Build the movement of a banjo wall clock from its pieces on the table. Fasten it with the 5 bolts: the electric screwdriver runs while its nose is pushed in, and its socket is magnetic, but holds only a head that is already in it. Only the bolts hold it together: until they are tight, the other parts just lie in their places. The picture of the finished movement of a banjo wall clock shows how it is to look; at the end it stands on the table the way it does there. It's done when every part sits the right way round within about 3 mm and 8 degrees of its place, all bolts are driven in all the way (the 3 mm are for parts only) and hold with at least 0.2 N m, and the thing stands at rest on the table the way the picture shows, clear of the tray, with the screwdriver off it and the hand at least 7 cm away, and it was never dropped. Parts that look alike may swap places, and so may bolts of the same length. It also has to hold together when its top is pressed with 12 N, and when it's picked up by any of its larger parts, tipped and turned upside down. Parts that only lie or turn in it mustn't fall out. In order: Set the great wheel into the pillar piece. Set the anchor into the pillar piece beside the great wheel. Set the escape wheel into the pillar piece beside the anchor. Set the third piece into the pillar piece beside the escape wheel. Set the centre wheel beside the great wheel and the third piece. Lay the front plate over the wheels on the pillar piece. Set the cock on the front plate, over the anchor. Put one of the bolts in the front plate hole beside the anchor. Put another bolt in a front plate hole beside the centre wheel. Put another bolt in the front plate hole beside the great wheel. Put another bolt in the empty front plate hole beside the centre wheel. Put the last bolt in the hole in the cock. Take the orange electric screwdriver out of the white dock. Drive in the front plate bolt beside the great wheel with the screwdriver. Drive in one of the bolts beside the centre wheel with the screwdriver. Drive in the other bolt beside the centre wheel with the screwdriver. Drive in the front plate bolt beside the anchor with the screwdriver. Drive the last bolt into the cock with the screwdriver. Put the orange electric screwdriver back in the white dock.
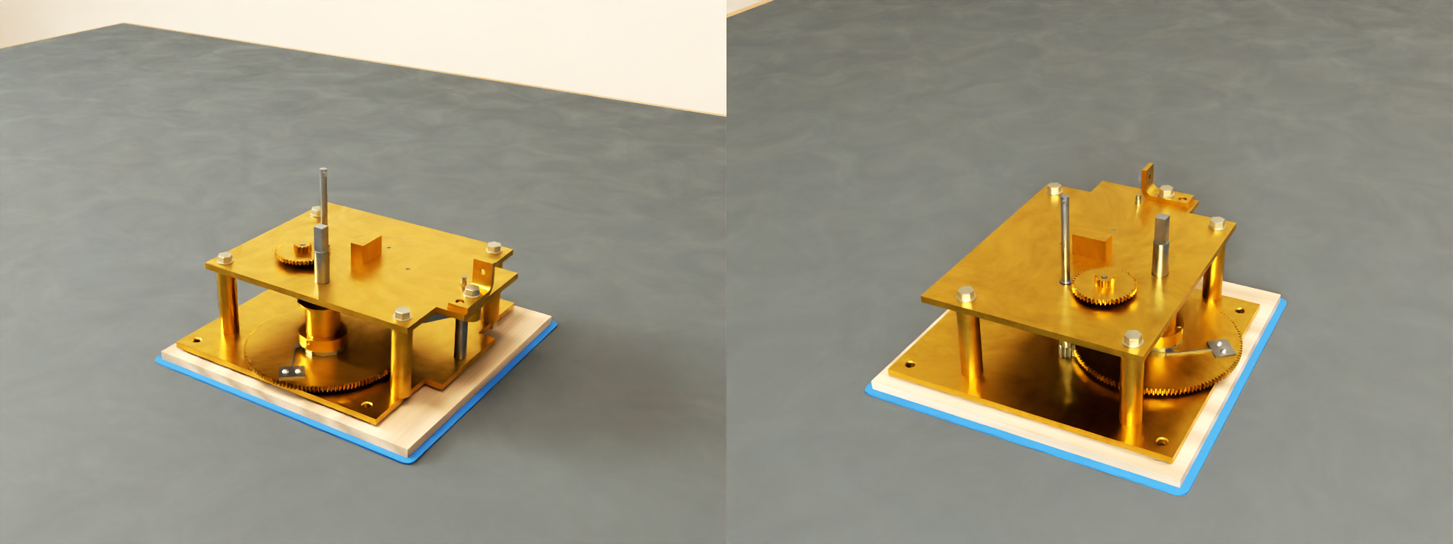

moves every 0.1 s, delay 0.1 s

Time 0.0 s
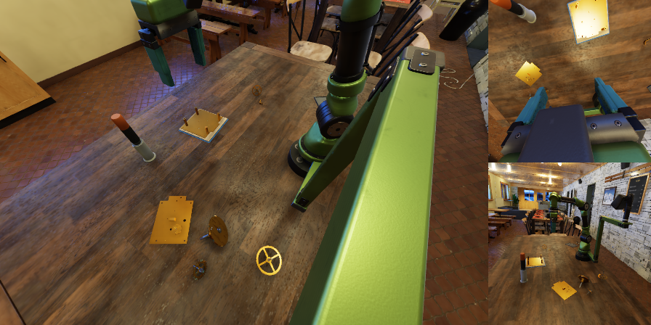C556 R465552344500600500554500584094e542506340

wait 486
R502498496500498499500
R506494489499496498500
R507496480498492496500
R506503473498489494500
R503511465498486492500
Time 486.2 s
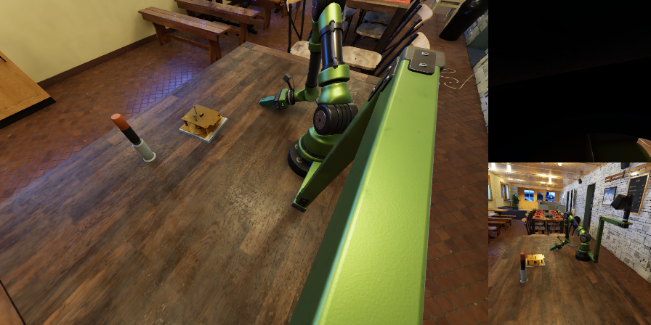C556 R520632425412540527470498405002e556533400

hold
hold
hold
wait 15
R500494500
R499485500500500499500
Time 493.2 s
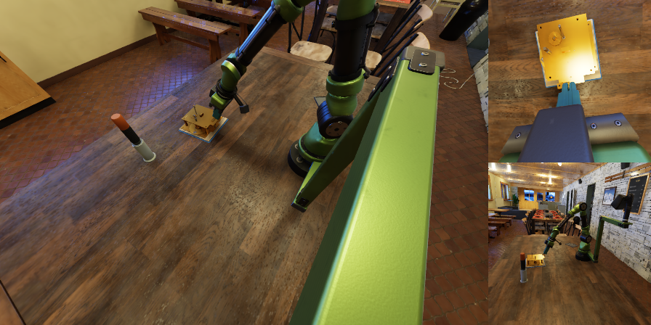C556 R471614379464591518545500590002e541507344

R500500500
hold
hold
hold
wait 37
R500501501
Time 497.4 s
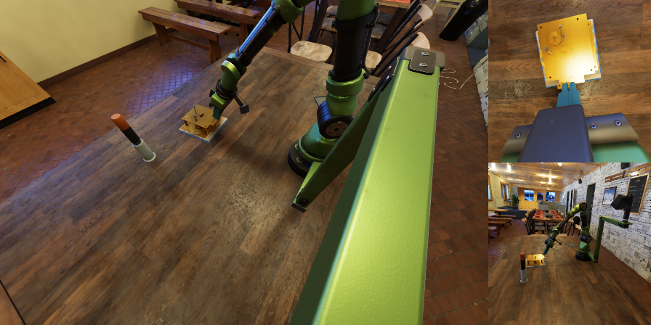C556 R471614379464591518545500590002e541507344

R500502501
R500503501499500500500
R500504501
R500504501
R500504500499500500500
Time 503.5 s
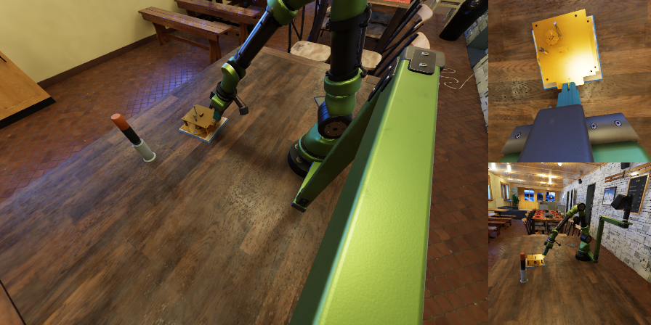C556 R471618380464592516545502589002e539508346

hold
R500501500
hold
R500501500
hold
R500501500
R500502500
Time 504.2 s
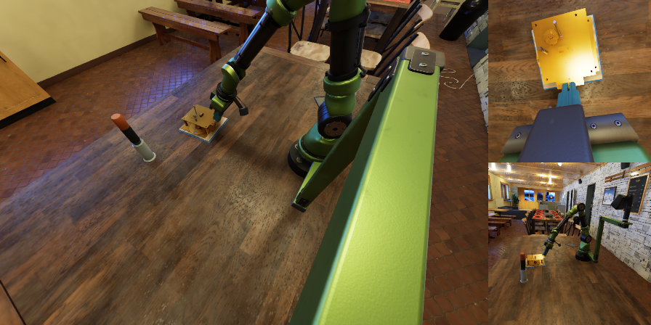C556 R471618380464592516545502589002e538508346

hold
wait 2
R500501500
hold
R501501500
R500501500
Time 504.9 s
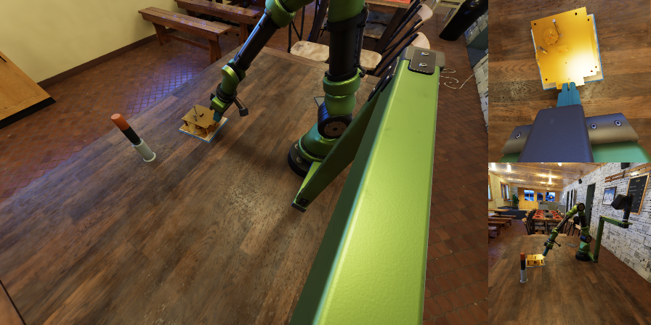C556 R471619380464592516545502589002e538508346

hold
R500502500501500500500
hold
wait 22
R501501500500500500514
R501501500500500500508
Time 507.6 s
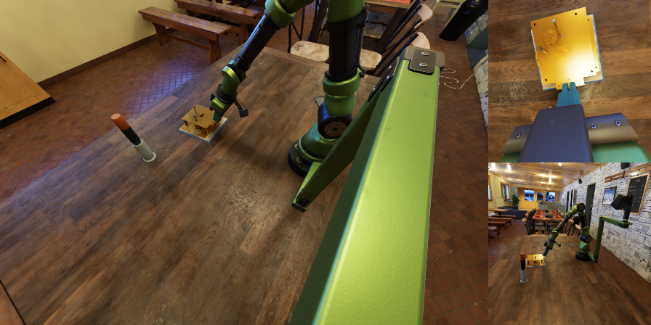C556 R471619380463591517545501589002e537508346

hold
hold
hold
hold
R500498500
R501494499
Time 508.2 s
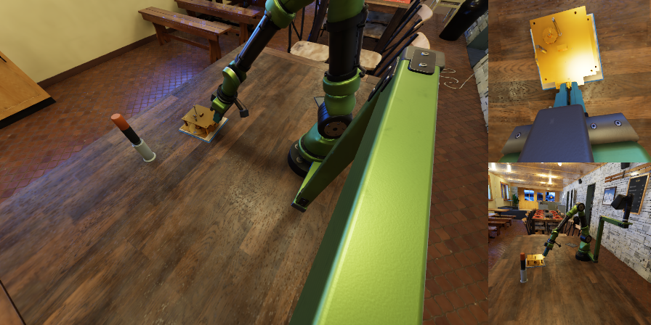C556 R471620380463591517545502589009e537508346

R503488497500500500505
R506482496
R507478497500500500525
R505475498
R503475499499500499519
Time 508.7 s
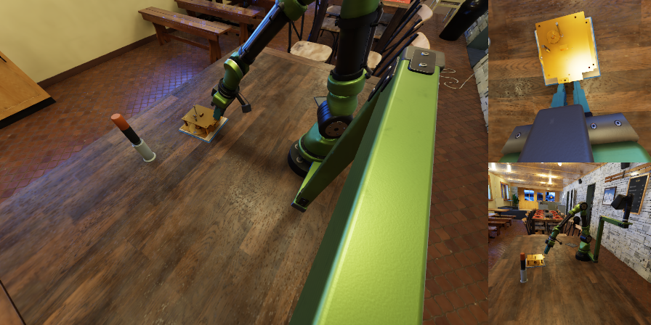C556 R473612379463591517545501589025e545506344

R502479500
R502486500500500500500
R501493499
hold
hold
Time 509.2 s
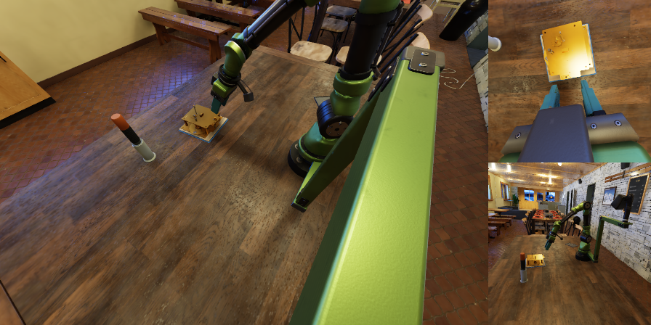C556 R474603378464592517545502589044e552504342

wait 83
R500499501
R503495506500501499500
R508491512
R514489522501503498500
R520489533502504496500
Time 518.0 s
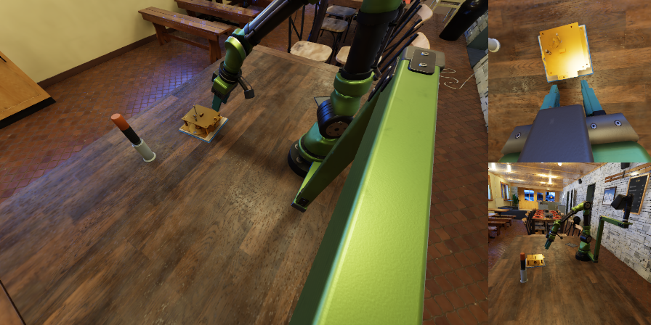C556 R476601381465592517546501589044e554504342

R527491540502505495500
R531494541501505495500
R535496540500506494500
R538499538500506494500
R540501535500506495500
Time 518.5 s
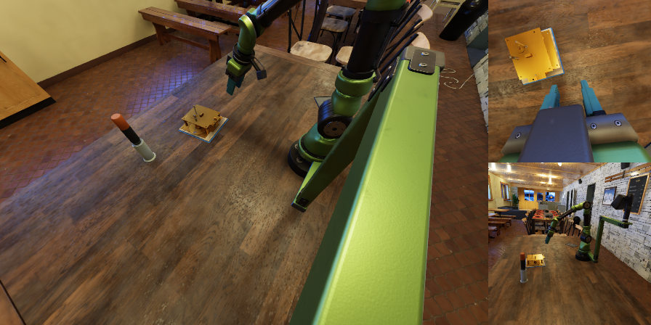C556 R491597401474594522554495584044e556504344

R541502531500506495500
R544502528499506494500
R547501526499506494500
R549502525499506495500
R549503524498506496500
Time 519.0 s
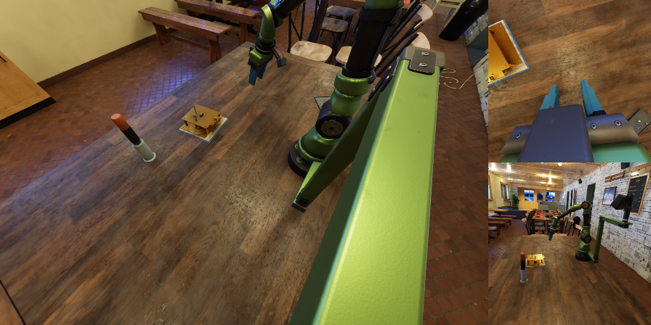C556 R514597417486596523562491578044e557504346

R550504521498505496500
R551505517497505496500
R551505513497506496500
R552505509497506496500
R553505506497505497500
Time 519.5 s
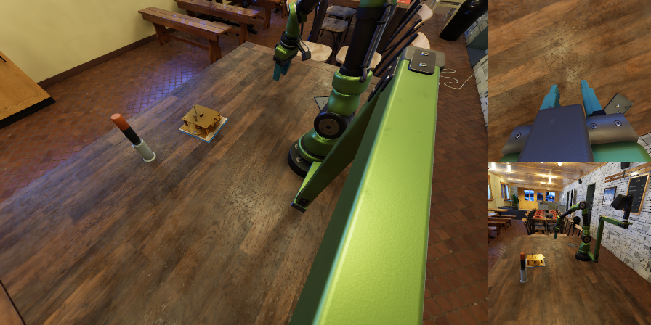C556 R541600428495598519569490572044e556505350

R554506503496505497500
R554507498496506498500
R552509493496506498500
R551508491496505498500
R551507491496505499500
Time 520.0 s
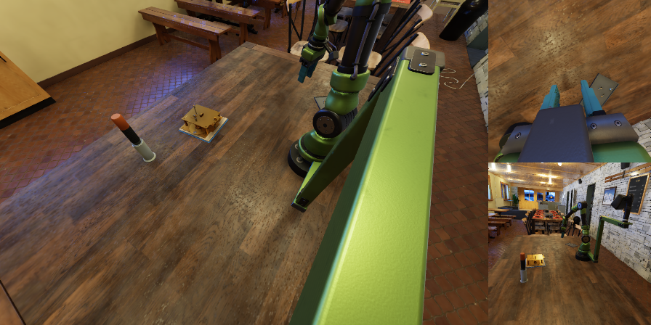C556 R569603428501599512576492565044e556506356

R551508489496506500500
R550512486496506500500
R548515482496505500500
R545517480496505500500
R540519480497505501500
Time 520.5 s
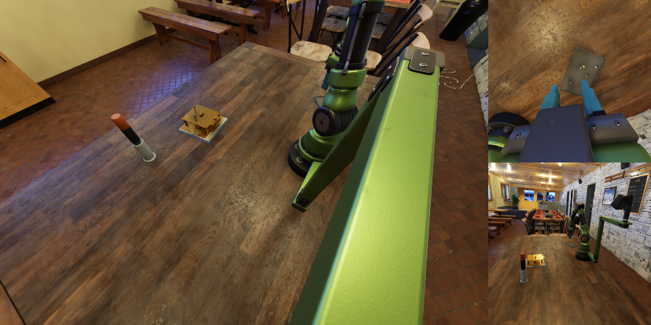C556 R596609421501600504582496558044e559508365

R533521481498504501500
R523519485498502500500
R513515491
R505509496499501500500
R501503499500501500500
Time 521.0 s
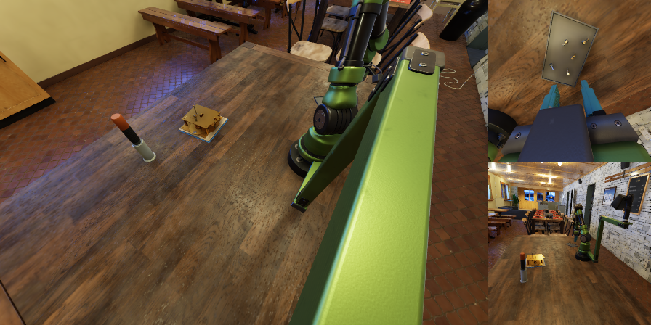C556 R612619412500600500585500553044e565512375

hold
hold
hold
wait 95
R500502499500500500489
R499509499
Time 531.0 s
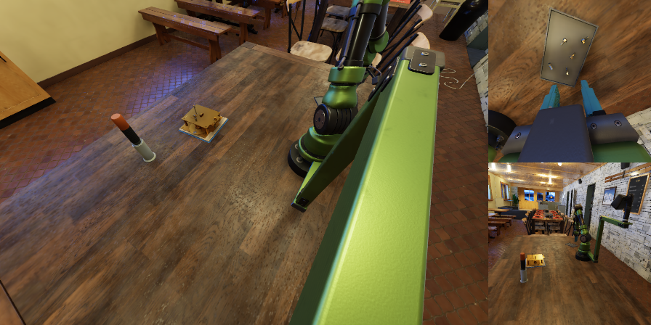C556 R612620412500600500585500552044e565512375

R499516499499501500474
R499520499499502499500
R499521499499502499472
R499518499
R499514499e500508511
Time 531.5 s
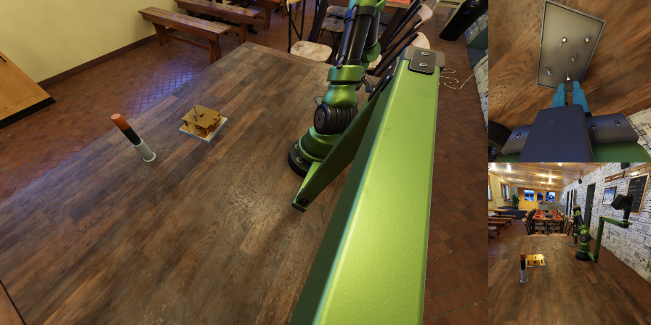C556 R611629411501600498586500550016e566516381

R499509499
R499504500e496504506
R500502501
R500501501
R500501501
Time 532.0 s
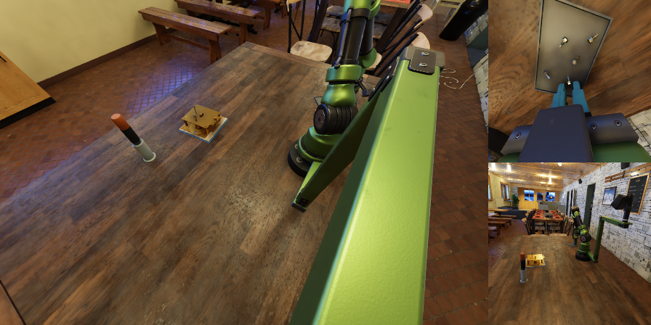C556 R611632411501600498586500550016e565518385

R499501500
R500501500
hold
R500500500
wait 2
R500501500
R500502500
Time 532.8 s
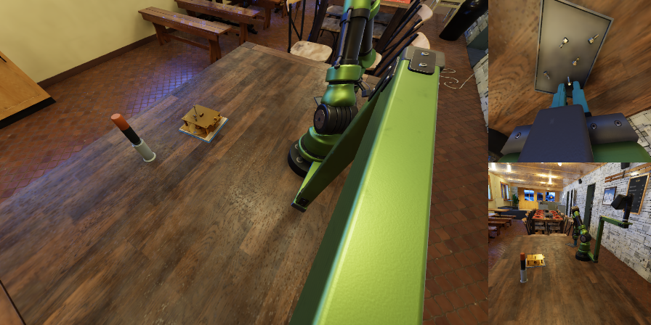C556 R611633411501600498586500550016e565519385

R500502500
R501502500
R501502500
R500502500
hold
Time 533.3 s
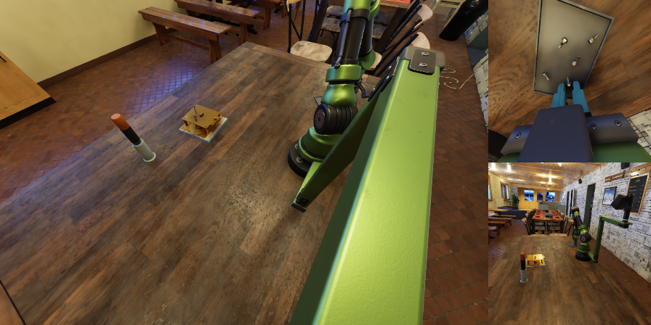C556 R611634412501600498586500550016e565519385

R500502500
R500502500
hold
R500502500
hold
R500500500
hold
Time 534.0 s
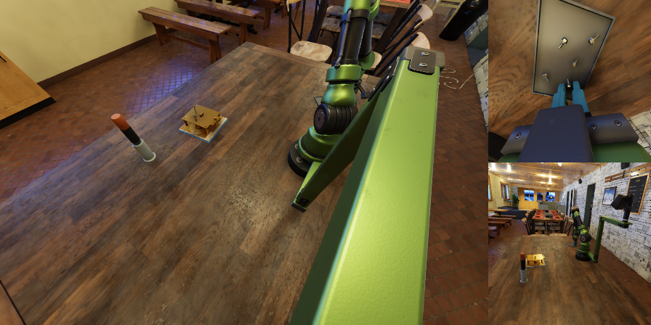C556 R611634412501600498586500550015e566519386

hold
hold
hold
hold
R500500500500500500484
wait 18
R500498500
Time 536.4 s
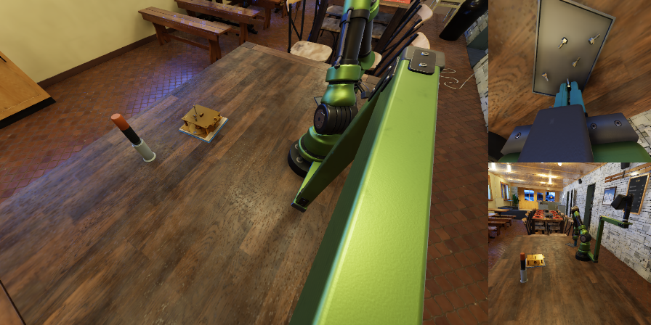C556 R611634412501600498586500550008e565519386

R500490500
R497482502500501501500
R488475506499503503500
R476473511498506505500
R463480515497509507500
